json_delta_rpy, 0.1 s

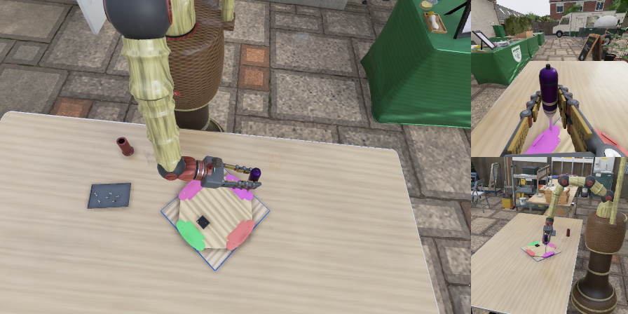R 542 338 180, -9 93 -37, 99 10 1, 34. Base. Camera 858 241 959, -45 4 -89, -7 99 8

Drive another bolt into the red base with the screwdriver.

{"arm": {"position": {"x": 0.0, "y": 0.1, "z": -1.1}, "grip": 0.16}}
